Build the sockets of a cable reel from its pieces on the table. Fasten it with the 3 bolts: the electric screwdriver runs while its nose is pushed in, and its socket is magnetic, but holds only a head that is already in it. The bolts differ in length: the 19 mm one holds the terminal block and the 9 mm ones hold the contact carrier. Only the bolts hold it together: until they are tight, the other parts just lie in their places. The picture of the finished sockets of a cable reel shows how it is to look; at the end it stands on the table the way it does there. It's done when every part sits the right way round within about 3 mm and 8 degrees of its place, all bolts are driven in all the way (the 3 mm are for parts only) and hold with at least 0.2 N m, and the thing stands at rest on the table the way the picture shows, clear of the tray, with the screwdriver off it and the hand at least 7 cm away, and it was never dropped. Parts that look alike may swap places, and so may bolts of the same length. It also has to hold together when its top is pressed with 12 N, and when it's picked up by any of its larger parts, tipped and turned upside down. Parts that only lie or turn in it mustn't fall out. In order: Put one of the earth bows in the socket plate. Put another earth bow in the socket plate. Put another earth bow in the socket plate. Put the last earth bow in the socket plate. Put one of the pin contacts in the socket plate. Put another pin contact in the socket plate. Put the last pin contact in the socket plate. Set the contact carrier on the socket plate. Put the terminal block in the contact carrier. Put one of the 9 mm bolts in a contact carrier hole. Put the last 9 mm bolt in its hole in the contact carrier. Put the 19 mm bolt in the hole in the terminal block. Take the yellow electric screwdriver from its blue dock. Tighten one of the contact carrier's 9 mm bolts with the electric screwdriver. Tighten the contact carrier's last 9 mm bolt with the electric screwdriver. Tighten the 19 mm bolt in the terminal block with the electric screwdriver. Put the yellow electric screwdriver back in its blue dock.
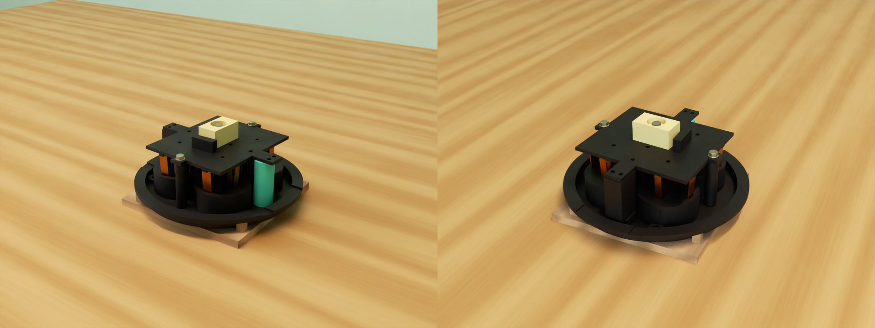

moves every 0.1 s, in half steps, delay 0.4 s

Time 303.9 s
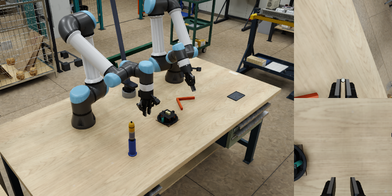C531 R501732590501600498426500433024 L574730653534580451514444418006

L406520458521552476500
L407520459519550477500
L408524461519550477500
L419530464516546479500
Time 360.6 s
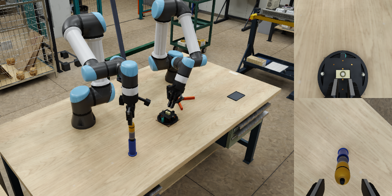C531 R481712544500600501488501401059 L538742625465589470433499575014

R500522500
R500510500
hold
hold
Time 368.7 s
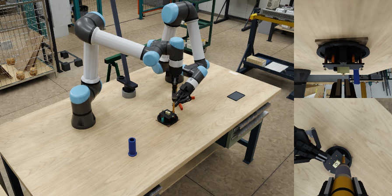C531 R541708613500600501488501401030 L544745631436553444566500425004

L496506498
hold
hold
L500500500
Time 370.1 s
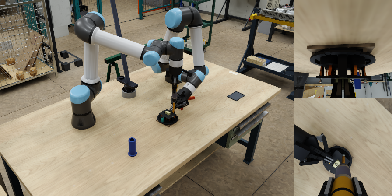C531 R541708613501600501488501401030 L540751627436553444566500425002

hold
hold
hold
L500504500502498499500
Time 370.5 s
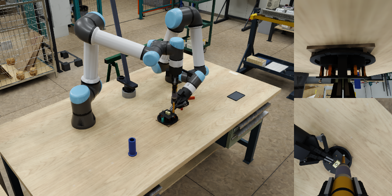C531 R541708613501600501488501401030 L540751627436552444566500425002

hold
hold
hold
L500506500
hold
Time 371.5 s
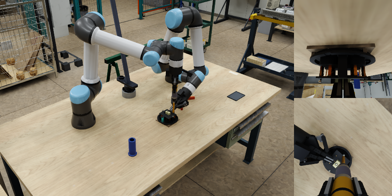C531 R541708613501600501488501401030 L540751627436552443567500425002

R498522497
R501524497
R501520497 L500504500
R499510498
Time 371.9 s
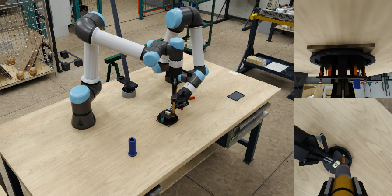C531 R541709613501600501488501401030 L540751627436553444567500425002

hold
R500500500
hold
hold
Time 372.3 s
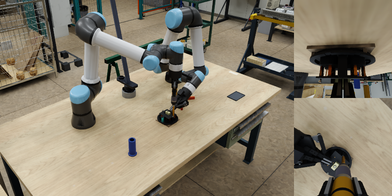C531 R541713612500600501488501401030 L540751627436553443567500425002

L500506500
hold
R501500502
L500504500
R500502500
R501502502
R500502504
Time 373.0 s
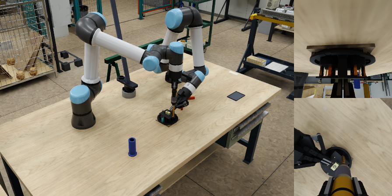C531 R541714612501600501488501401030 L540751627436552443567500425002

R500500504
R499500505
R498502504 L500506500
R497502502
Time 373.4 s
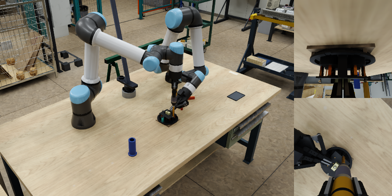C531 R541714613500600501488501401030 L540751627436553444567500425002

R497500499
R496502498 L500504500
R498502497
R500502496
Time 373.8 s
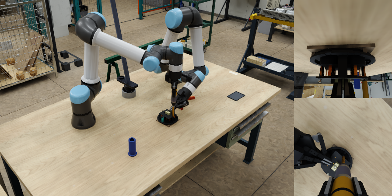C531 R541715614500600500488500401030 L540751627436553444567500425001

hold
R502502496
R503502498
R504500500 L500506500
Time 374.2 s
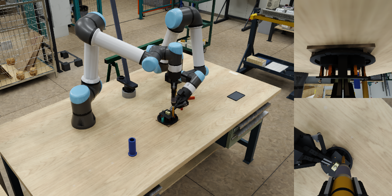C531 R540715613501600501488501401030 L540751627436553444567500425001

hold
R499500503
L500504500
hold
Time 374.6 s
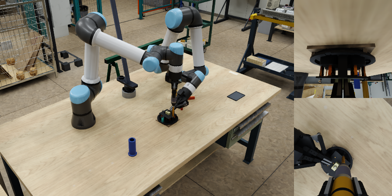C531 R541715613500600502488502401030 L540751627436553444567500425001

hold
hold
hold
L500506500
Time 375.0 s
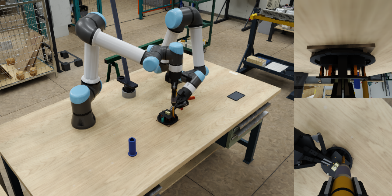C531 R541715613500600501488501401030 L540751627436553444567500425001

hold
hold
L500504500
hold
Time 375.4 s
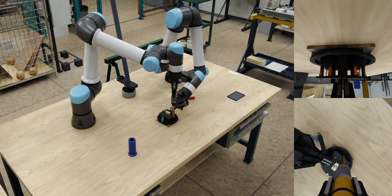C531 R541715613500600501488501401030 L540751627436553444567500425001

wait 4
L500506500
R500504500
R500508500 L500504500
R500510500
hold
R500508500
R500508500 L500506500
R500510500
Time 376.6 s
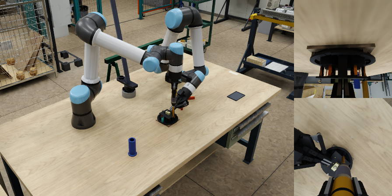C531 R541715613500600501488501401030 L540751627436553444567500425001

hold
R498508501
R497508499 L500504500
R499510498
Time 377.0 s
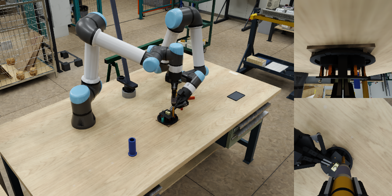C531 R541716613500600501488501401030 L540751627436553443567500425001

hold
L500506500
R500510500
hold
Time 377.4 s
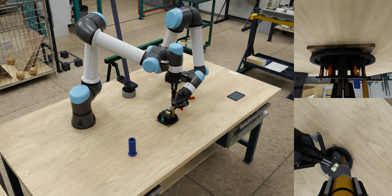C531 R541716613501600501488501401030 L540751627436553444567500425001

hold
R500510500
hold
hold
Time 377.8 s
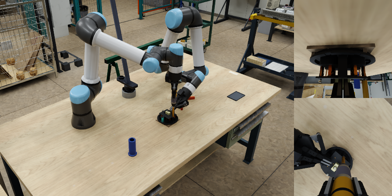C531 R541716613500600501488501401030 L540751627436552443567500425001

hold
hold
R500510500
hold
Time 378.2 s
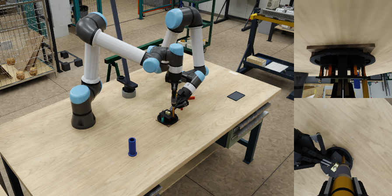C531 R541716613500600501488501401030 L540751627436552443567500425001

hold
R498510501
hold
R500510500
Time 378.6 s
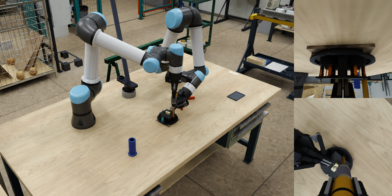C531 R541716613500600501488501401030 L540751627436552443567500425001

hold
hold
hold
R500510500
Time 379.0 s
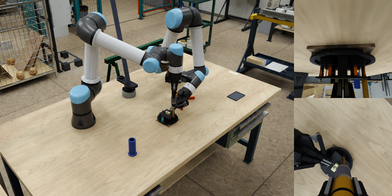C531 R541716613500600501488501401030 L540751627436552443567500425001

hold
L500504500
hold
R500510500500500500500
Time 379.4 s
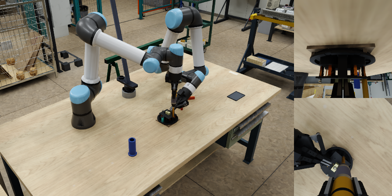C531 R541717613500600501488501401030 L540751627436552443567500425001

L500506500
hold
hold
hold
L500504500
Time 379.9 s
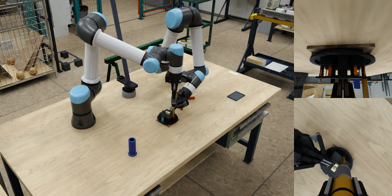C531 R541717613500600501488501401030 L540751627436553443567500425001

hold
hold
L500506500
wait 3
L500504500
hold
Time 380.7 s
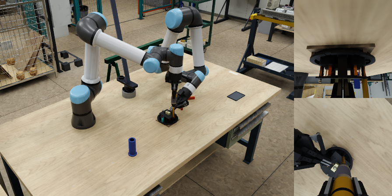C531 R541717613500600501488501401030 L540751627436553443567500425001

hold
L500506500
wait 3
L500504500
hold
R498504501
R498492501 L500506500
R500480500
R500472500
R496466505 L500504500
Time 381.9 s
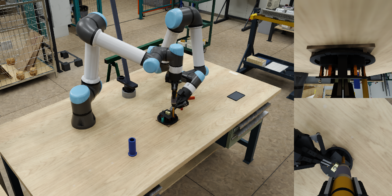C531 R541717613500600501488501401030 L540751627436553444567500425001

R487474514
R479484524
R472492532
R468498537 L500506500
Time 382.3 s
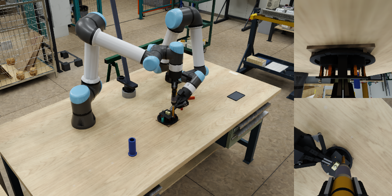C531 R541713613500600501488501401030 L540751627436552443567500425001

R469500539
R468498537
R468496537
R472496532498500501500 L500504500
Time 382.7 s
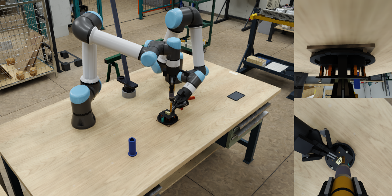C531 R537709618500600501488501401030 L540751627436553444567500425001

R481498523
R489498513
R494498506
L500506500
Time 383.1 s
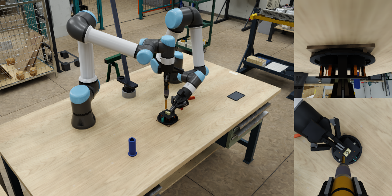C531 R530709626500600501488501401030 L540751627436552443567500425001

hold
hold
hold
L500504500
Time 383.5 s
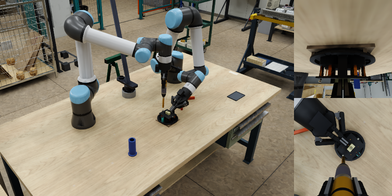C531 R527709630500600500488500401030 L540751627436553444567500425001

hold
L500506500
hold
hold
L500504500
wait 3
L500506500
hold
L500504500
hold
hold
L500506500
hold
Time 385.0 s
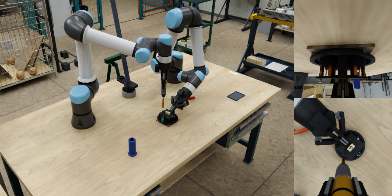C531 R527709630500600500488500401030 L540751627436553443567500425001

hold
L500504500
hold
hold
hold
L500506500
hold
L500504500
hold
hold
hold
L500506500
hold
L500504500
hold
hold
hold
L500506500
hold
L500504500
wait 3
L500506500
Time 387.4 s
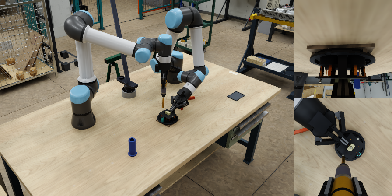C531 R527709630500600500488500401030 L540751627436553443567500425001

hold
hold
L500504500
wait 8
R500502500
R501512502
R501522502
R501520502
R501514502
hold
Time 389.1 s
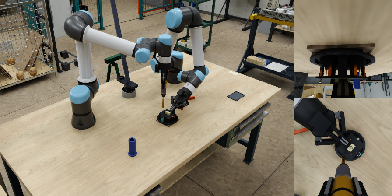C531 R527710630500600500488500401030 L540751627436553444567500425001

R500500500
hold
hold
hold
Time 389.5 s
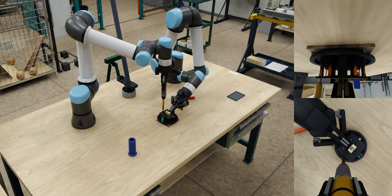C531 R527714630500600500488500401030 L540751627436553444567500425001

R500500500
hold
R499500498
R499500498
R499500498
R496502498
R498502497
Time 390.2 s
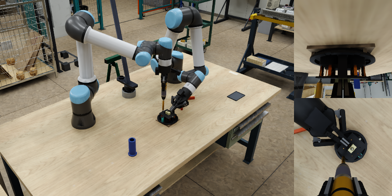C531 R527714630500600500488500401030 L540751627436553444567500425001

hold
R502502496 L500506500
R503502498
L500504500
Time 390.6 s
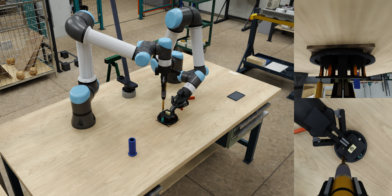C531 R527714630500600500488500401030 L540751627436553444567500425001

R503500501
R502500503
hold
R499500503
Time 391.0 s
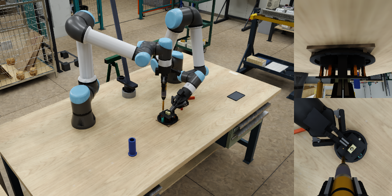C531 R527714629500600501488501401030 L540751627436553443567500425001

R498500504
R497500502
R496500500
R499500498
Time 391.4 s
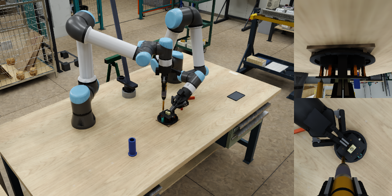C531 R527714630499600500488500401030 L540751627436553444567500425001

R501500497
L500506500
R502500499
L500504500
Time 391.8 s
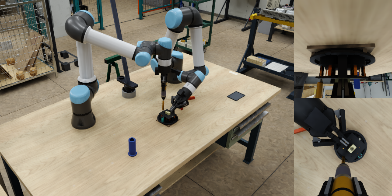C531 R526714630500600500488500401030 L540751627436553444567500425001

hold
hold
hold
hold
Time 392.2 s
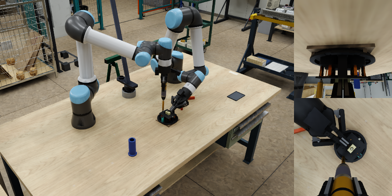C531 R527714630500600500488500401030 L540751627436553443567500425001

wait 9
R501500497
R502500499
R504500502
R502500503
R500500504
R498500504
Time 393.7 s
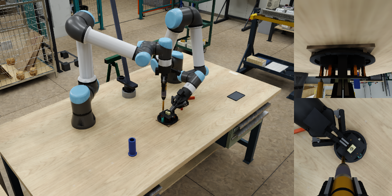C531 R527714629500600500488500401030 L540751627436553444567500425001

R498500504
R497502502
R496502500
R496502498
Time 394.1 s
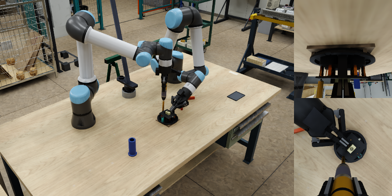C531 R527715630499600499488499401030 L540751627436553444567500425001

R498502497
R500502496
R501502497
R503502501
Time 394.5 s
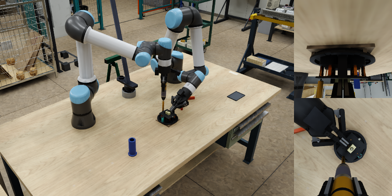C531 R526715630500600499488499401030 L540751627436553444567500425001

hold
R501500502
hold
hold
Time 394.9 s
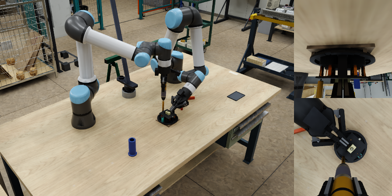C531 R526715629500600501488501401030 L540751627436553444567500425001

L500506500
hold
hold
L500504500
